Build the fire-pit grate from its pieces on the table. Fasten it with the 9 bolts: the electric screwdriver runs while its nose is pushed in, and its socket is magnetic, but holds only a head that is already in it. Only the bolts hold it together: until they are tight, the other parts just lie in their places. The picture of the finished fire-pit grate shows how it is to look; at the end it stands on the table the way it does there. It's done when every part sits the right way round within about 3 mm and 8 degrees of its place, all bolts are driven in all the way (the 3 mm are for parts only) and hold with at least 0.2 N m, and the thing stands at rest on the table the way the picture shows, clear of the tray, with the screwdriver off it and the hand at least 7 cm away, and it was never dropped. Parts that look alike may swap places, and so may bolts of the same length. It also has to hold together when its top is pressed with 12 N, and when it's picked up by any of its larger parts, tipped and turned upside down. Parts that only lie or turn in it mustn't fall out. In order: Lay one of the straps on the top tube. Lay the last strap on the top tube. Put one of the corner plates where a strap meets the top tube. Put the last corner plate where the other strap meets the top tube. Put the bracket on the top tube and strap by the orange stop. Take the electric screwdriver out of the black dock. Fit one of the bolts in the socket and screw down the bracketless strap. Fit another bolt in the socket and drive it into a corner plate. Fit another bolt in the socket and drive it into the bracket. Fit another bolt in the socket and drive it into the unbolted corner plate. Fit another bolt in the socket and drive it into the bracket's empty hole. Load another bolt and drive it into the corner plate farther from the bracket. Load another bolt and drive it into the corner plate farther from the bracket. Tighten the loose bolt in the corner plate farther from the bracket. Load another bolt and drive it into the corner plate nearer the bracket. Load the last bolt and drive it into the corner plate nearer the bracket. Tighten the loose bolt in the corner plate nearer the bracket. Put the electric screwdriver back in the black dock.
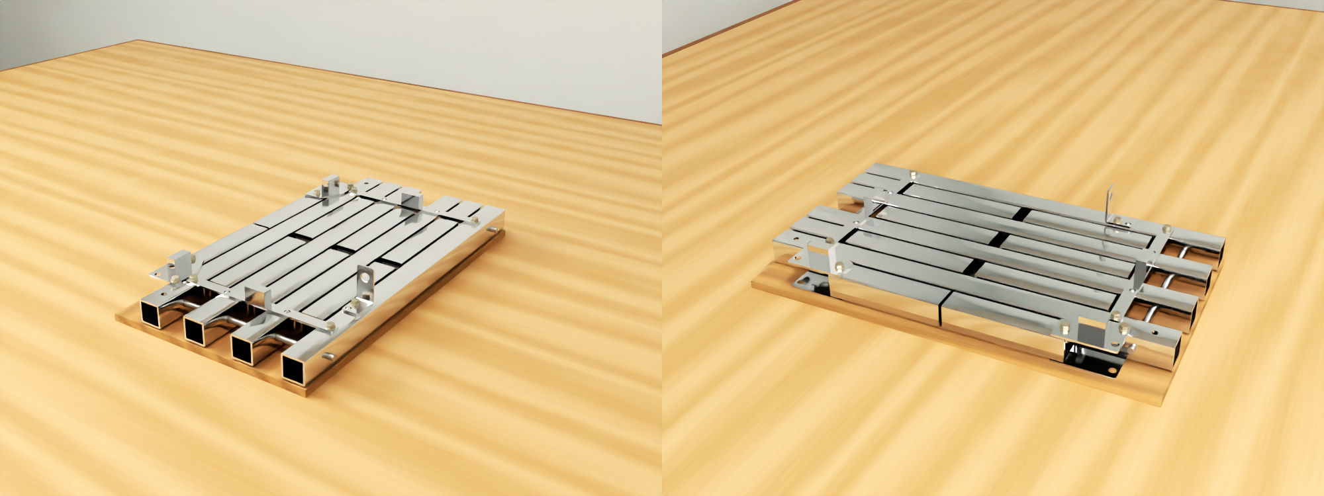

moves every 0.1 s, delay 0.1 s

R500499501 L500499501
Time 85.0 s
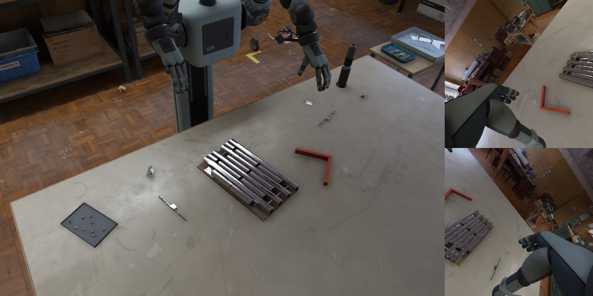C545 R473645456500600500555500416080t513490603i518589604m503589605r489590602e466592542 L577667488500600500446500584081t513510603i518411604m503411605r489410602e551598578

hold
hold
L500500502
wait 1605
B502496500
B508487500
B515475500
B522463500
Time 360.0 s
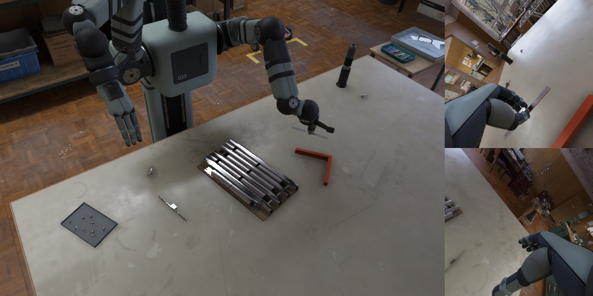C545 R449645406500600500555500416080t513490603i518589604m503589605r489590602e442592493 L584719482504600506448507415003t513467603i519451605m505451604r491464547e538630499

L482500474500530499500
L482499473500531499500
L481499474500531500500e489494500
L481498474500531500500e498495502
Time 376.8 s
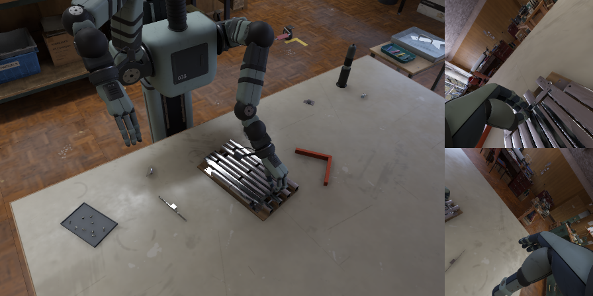C545 R449645406500600500555500416080t513490603i518589604m503589605r489590602e441592493 L548729427506599491430511571003t513466603i519451605m505450604r491464547e533633496

hold
L500499502
hold
L499499501
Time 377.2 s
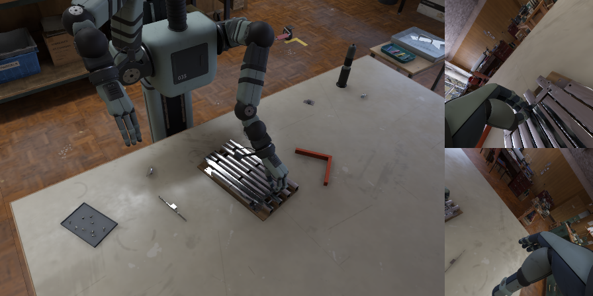C545 R449645406500600500555500416080t513490603i518589604m503589605r489590602e441592493 L548729427506599491430511571003t513466603i519451605m505450604r491464547e533633496

hold
L499499500
L500500500
hold
L500501501
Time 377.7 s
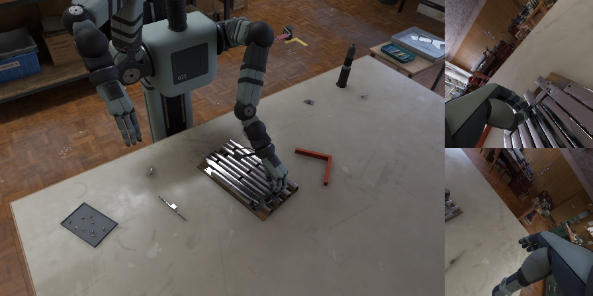C545 R449645406500600500555500416080t513490603i518589604m503589605r489590602e441592493 L548729427506599491430511571003t513466603i519451605m505450604r491464547e532633496

hold
hold
hold
hold
hold
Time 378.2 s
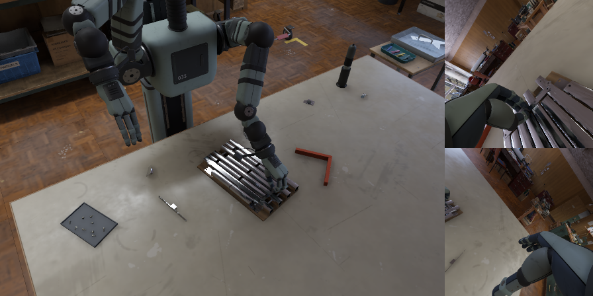C545 R449645406500600500555500416080t513490603i518589604m503589605r489590602e441592492 L548729427506599491430511571003t513466603i519451605m505450604r491464547e532633496

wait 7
Lt502489496
hold
hold
hold
hold
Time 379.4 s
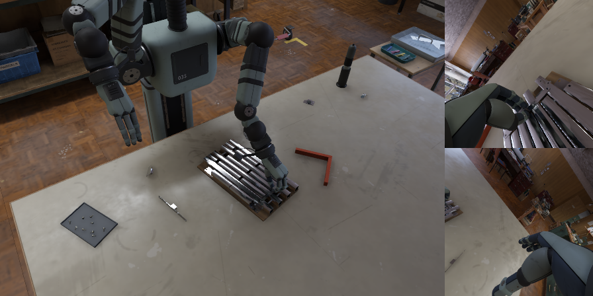C545 R449645406500600500555500416080t513490603i518589604m503589605r489590602e441592493 L548729427506599491430511571003t513466603i519451605m505450604r491464547e532633496

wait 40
L500497501
L500494501
L500494501m500504499
hold
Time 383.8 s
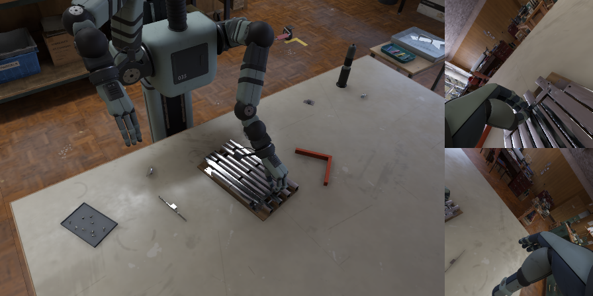C545 R449645406500600500555500416080t513490603i518589604m503589605r489590602e441592493 L548728427506599491431511571003t513467603i519451605m505450604r491464547e532632496

hold
Lm500505498
hold
hold
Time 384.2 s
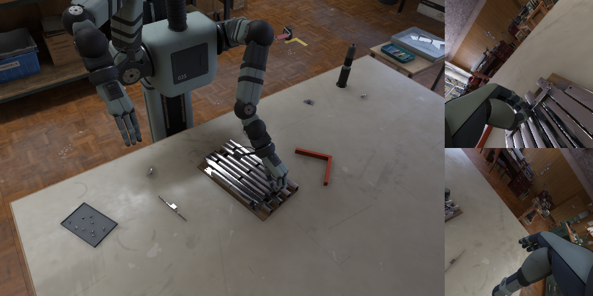C545 R449645406500600500555500416080t513490603i518589604m503589605r489590602e441592493 L548727427506599491430511571003t513467603i519451605m505450605r491464547e532632496

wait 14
Li499507498
hold
hold
hold
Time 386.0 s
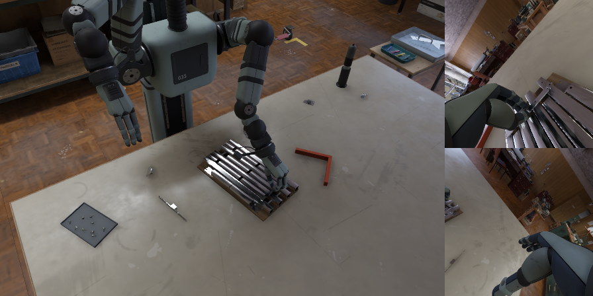C545 R449645406500600500555500416080t513490603i518589604m503589605r489590602e441592493 L548728427506599491430511571003t513467603i519451605m505450605r491464547e532632496

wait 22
Lm500506497
hold
hold
Lm500505498
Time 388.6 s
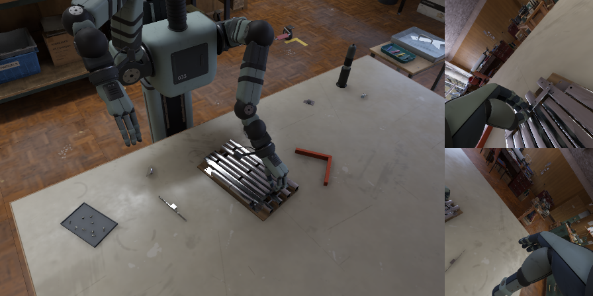C545 R449645406500600500555500416080t513490603i518589604m503589605r489590602e441592493 L548728427506599491430511571003t514467603i519451605m505451604r491464547e532632496

hold
hold
hold
hold
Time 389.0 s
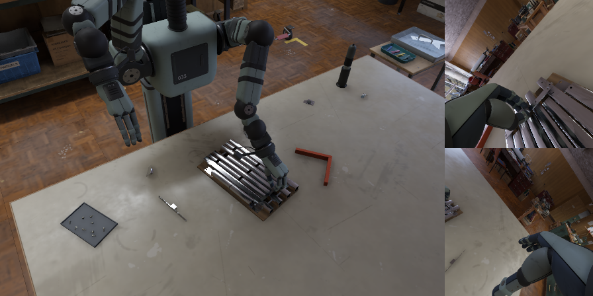C545 R449645406500600500555500416080t513490603i518589604m503589605r489590602e441592493 L548728427506599491430511571003t514467603i519451605m506451605r491464547e532632496

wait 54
Li499506498
hold
hold
hold
hold
hold
hold
hold
hold
hold
hold
hold
L501500502501500500500
hold
L501501501
L501502501
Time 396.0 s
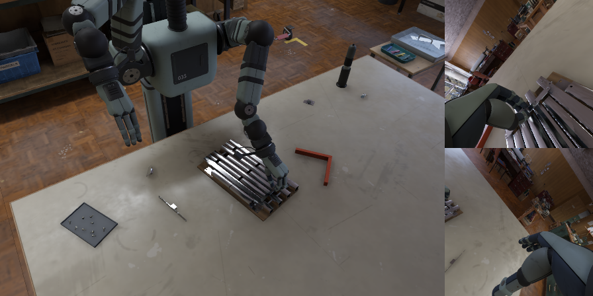C545 R449645406500600500555500416080t513490603i518589604m503589605r489590602e441592493 L549728427506599492430510571003t514467603i519451605m506451605r491464547e532632496

Lm499506497
hold
hold
L500499502
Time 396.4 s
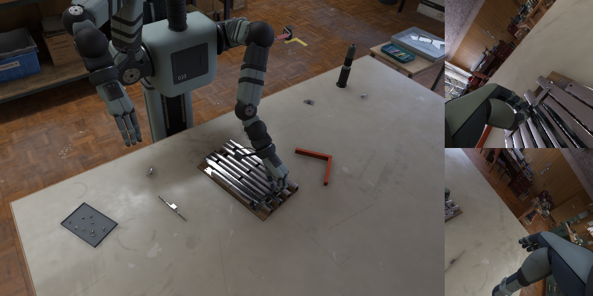C545 R449645406500600500555500416080t513490603i518589604m503589605r489590602e441592493 L549728427506599492430510571003t514467603i519451605m505451604r491464547e533633496

L500500502m500505498
L499500501
hold
hold
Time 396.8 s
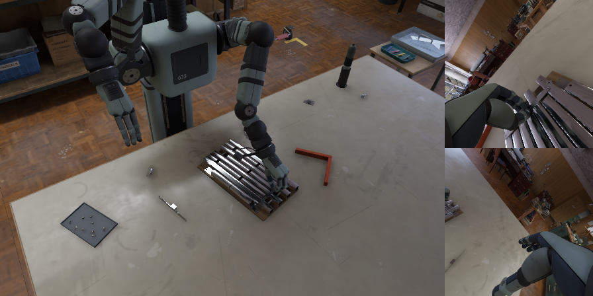C545 R449645406500600500555500416080t513490603i518589604m503589605r489590602e441592493 L548729427506599492430510571003t514467603i519451605m505451604r491464547e532633496

L501499500
L502499500
L502500501
L501499503
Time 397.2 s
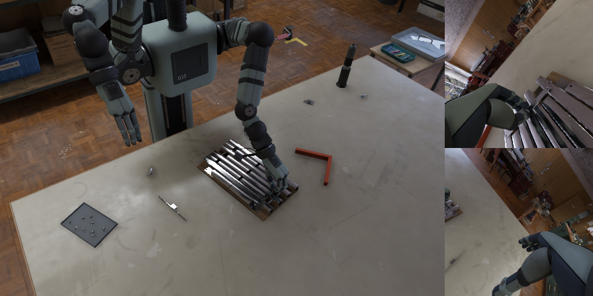C545 R449645406500600500555500416080t513490603i518589604m503589605r489590602e441592493 L549729427506599492431510571003t514467603i519451605m505451604r491464547e533633496

hold
L500500502
Lt501489496
hold
L499501501
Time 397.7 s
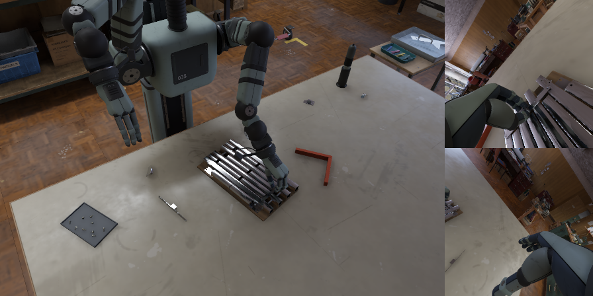C545 R449645406500600500555500416080t513490603i518589604m503589605r489590602e441592493 L549729427506599492430510571003t514467603i519451605m505451604r491464547e533633496

hold
hold
hold
Lm499506497
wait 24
Lt501490496
hold
Lm500505498
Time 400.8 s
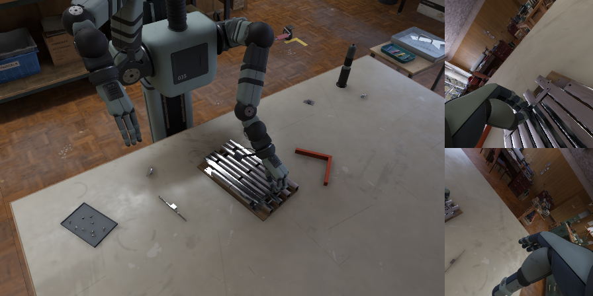C545 R449645406500600500555500416080t513490603i518589604m503589605r489590602e441592493 L548729427506599492430510571003t513467603i519451606m505450605r491464547e532633496

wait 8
Lt500490496
hold
hold
hold
Lt501490496
hold
hold
Lt500494498i500504499m500503499
Lt500499500i500501500m500501500
Lt500501500i500499500m500499500
hold
Lt500501500i500499500m500499500
Lt500501500i500499500m500499500
Lt500502500i500498500m500498500
hold
Lt500503500
Lt500508501i500496500m500496500r500501502
Lt500511501r500501504
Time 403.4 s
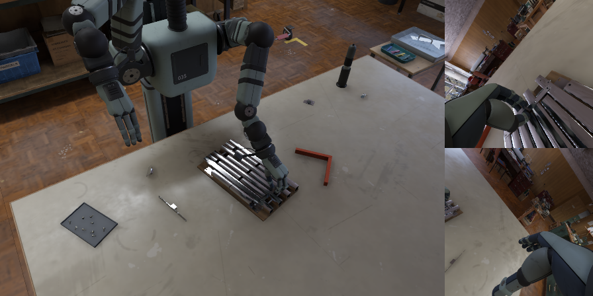C545 R449645406500600500555500416080t513490603i518589604m503589605r489590602e441592493 L548729427506599492430510571011t513470603i519447606m505446605r491464547e532633496

Lt499512501r500501504
Lt499511501r500501505
Lt499509501r500501504
L500500502r500501504
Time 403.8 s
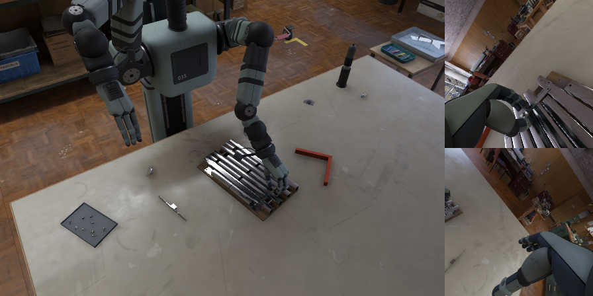C545 R449645406500600500555500416080t513490603i518589604m503589605r489590602e441592493 L549729427506599492430510571023t513480604i519444606m505443605r492466553e532633496

L500499502
L500496502
L501492502
L501486502t500497500
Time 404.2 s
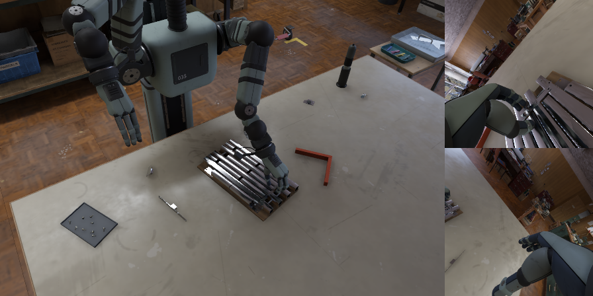C545 R449645406500600500555500416080t513490603i518589604m503589605r489590602e441592492 L549727428506600492430510571028t512484604i519444606m505443605r492466555e533632496

L500480502t500495500
L500477502
L500480501t500496500
L500486501
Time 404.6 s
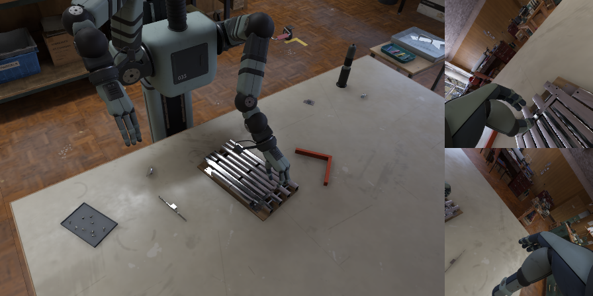C545 R449645406500600500555500416080t513490603i518589604m503589605r489590602e441592493 L549719428507599492431510571023t512479604i519444606m505443605r492466555e532626499

L500493501
hold
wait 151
Ri499500500m500496500r500499500
Ri498500500m500476497r500485501
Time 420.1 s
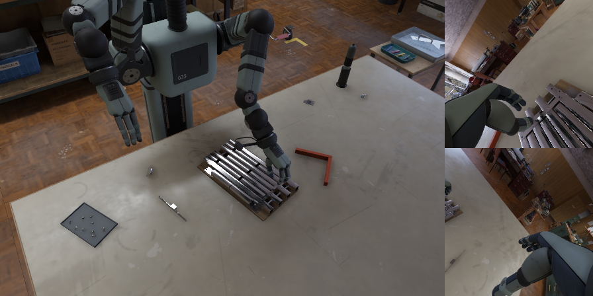C545 R449645406500600500555500416080t513490603i518589604m503589605r489590602e441592493 L549718428506599492430510571022t512478604i519444606m505443605r492466555e532625500

Ri496500500m501455480r501459492
Ri496500500m501454466r502447467
Rm501471461r502460457
Rr502482464
